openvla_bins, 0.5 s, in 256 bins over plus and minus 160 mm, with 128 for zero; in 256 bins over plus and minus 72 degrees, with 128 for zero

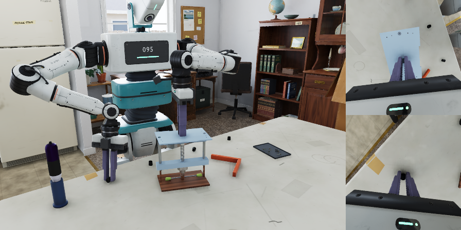R -245 242 1024, -3 99 10, 97 6 -25, 16. L 34 62 958, 2 96 29, -20 -28 94, 8. Base. Camera 542, -2 -96 -29

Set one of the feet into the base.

128 116 125 128 128 128 1 128 114 125 128 128 128 59 128 128 128
